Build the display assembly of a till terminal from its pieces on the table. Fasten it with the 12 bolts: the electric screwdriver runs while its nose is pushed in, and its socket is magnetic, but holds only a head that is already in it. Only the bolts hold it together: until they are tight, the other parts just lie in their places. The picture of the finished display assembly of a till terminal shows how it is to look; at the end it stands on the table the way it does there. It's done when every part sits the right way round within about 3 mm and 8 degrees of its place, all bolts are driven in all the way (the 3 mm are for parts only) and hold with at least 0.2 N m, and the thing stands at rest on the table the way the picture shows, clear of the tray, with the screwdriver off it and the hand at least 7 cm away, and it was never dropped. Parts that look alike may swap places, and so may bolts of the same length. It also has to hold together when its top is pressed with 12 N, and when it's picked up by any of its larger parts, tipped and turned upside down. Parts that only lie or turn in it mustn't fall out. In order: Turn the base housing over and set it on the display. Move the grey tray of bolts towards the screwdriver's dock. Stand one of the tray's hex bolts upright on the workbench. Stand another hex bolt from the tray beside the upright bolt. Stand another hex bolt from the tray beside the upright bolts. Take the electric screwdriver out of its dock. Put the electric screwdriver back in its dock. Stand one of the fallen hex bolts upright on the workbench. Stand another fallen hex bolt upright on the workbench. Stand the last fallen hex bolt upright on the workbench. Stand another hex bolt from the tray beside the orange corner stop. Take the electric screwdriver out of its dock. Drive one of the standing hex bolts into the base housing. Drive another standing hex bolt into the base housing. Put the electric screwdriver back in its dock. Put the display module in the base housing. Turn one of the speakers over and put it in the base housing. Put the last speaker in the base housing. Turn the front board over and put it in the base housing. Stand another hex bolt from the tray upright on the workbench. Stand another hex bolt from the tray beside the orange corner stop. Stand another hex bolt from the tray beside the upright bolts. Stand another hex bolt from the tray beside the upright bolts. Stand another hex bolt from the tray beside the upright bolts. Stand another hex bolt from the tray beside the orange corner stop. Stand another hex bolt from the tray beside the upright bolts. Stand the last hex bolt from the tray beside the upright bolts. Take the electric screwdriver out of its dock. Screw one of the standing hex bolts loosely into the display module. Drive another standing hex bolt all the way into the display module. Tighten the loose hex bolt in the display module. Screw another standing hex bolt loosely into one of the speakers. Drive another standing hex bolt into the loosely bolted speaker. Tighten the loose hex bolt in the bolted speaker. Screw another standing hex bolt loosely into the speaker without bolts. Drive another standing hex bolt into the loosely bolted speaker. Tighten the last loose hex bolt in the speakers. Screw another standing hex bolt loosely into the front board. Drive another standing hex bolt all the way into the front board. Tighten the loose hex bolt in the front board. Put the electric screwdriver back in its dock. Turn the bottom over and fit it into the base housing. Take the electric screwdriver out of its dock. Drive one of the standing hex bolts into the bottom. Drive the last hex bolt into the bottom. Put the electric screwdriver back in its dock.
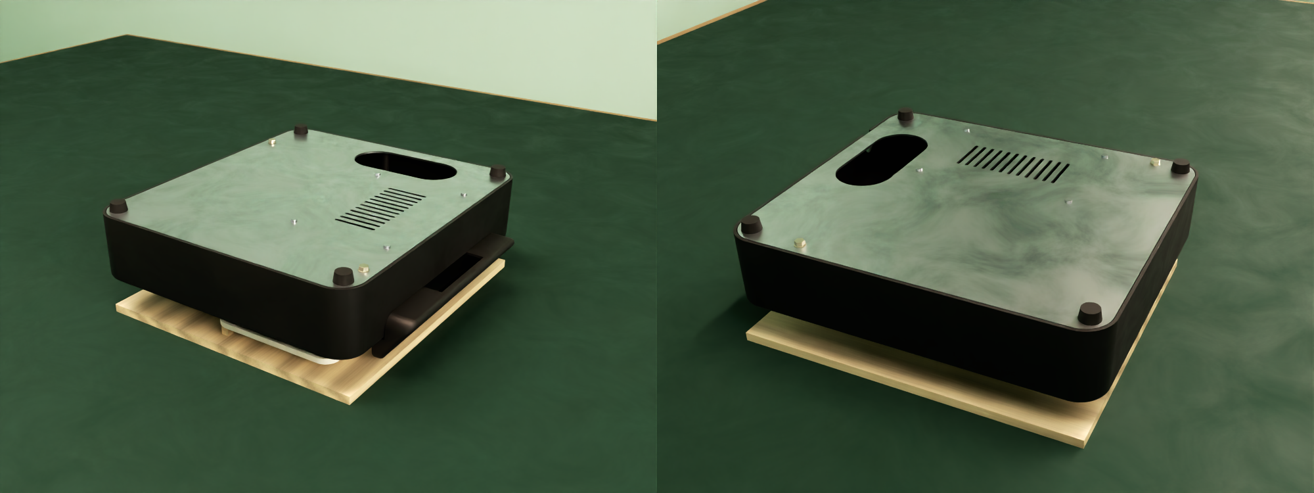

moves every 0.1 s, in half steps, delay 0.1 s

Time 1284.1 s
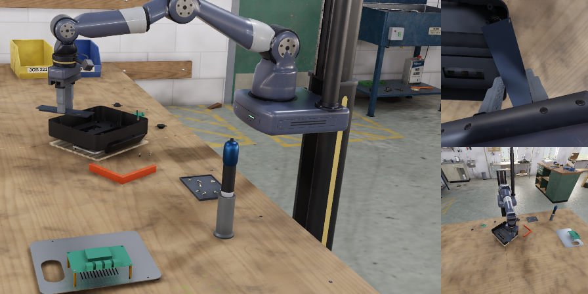C520 R397634679500600500478500402038e473557713

hold
hold
hold
hold
hold
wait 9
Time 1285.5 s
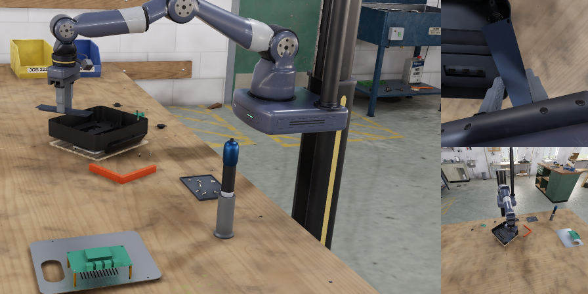C520 R397634680500600500478500402038e473557714

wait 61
R502498502500502500500
R504498504500506500500
R508498508500512498500
R514500512498524496500
R520502516498534494500
R524504521498542492500
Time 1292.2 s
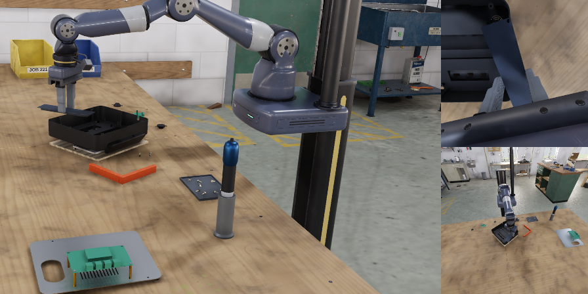C520 R399634681501600499468500405038e473555715

R525506523500548490500
R529506523500550490500
R530504521500550490500
R529502523500550492500
R527504523502550492500
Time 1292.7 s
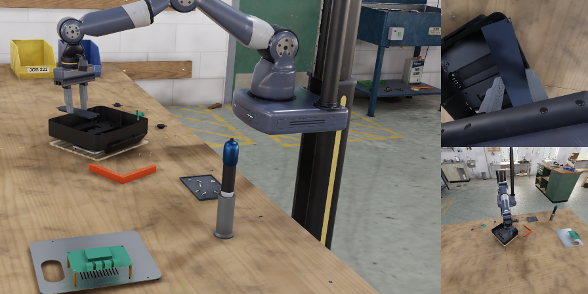C520 R406636687509600497430504429038e474549719

R525504523502550490500
R525506523502550490500
R525506523504550490500
R525506523504550490500
R523508523504550490500
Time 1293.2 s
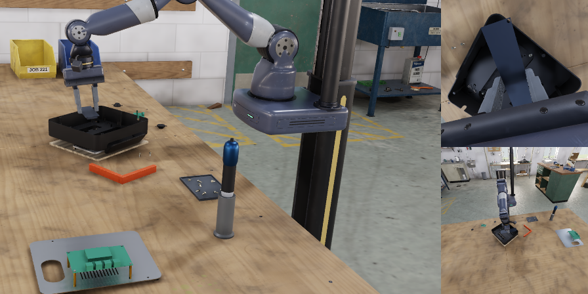C520 R412638693515599493406513469038e475544723

R521506523504548490500
R523506523504548490500
R525506523506550490500
R528506521506550490500
R526504519506548490500
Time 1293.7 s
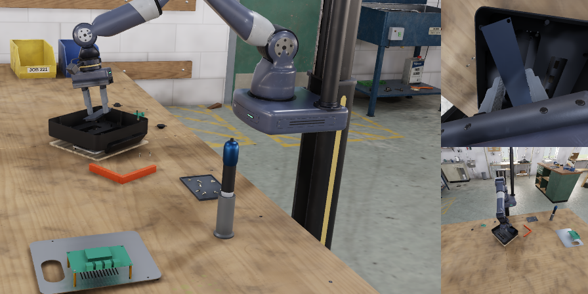C520 R419640698520597489404522516038e476540727

R522506517504542490500
R516506512504532492500
R510506510504522494500
R508504506502514496500
hold
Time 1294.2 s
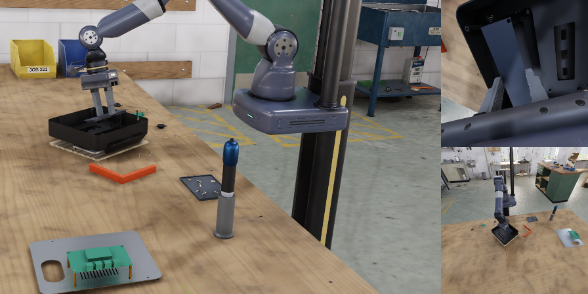C520 R423642702523596485417528548038e477538729

hold
hold
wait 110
R500500500
R498504500
R496514498
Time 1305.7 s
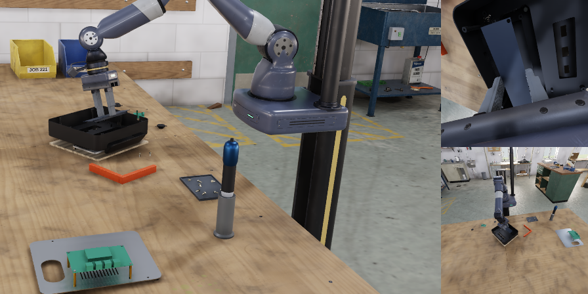C520 R424643702524596485419528552038e477538730

R498524498
R500536500
R502542502
R500540500
R500536498
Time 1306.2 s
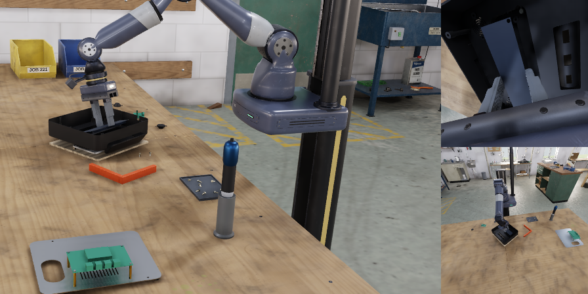C520 R423652702524596485419529552038e474543729

R502526498
R502516500500498502500
hold
R502500502500500500500
hold
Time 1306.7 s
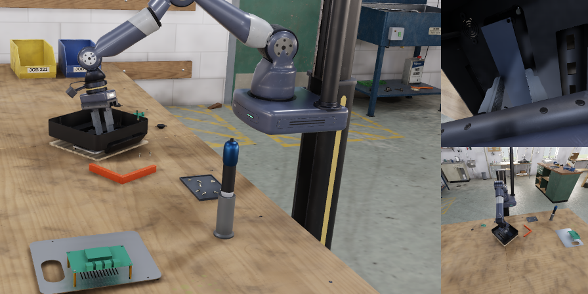C520 R423658702524596485419528552038e472547728

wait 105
R500502502
R500506502
R502506502
R502504500
R502504500
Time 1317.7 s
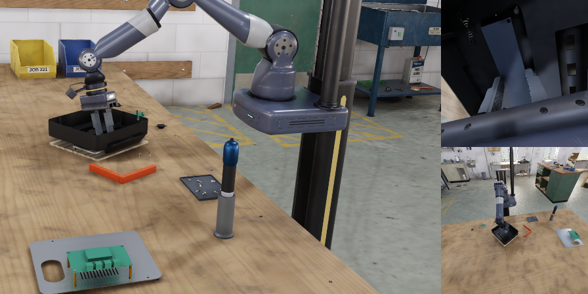C520 R423659702524596485419528552038e472548728

R502504500
R500502502
R500502500
R500502500
hold
